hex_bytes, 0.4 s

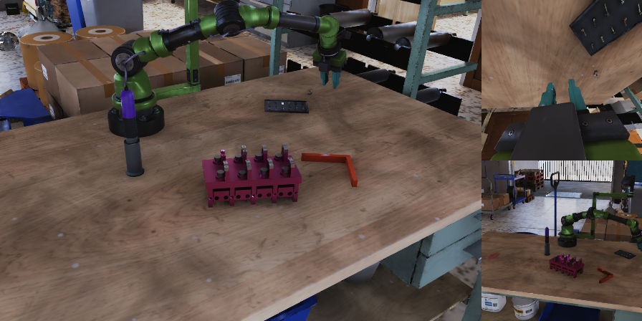R 309 529 1470, 21 91 36, -83 -4 56, 28. Camera 631, 1 49 87, 100 -2 0

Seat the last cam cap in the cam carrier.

5CEB19A6E7C18C66D9B36
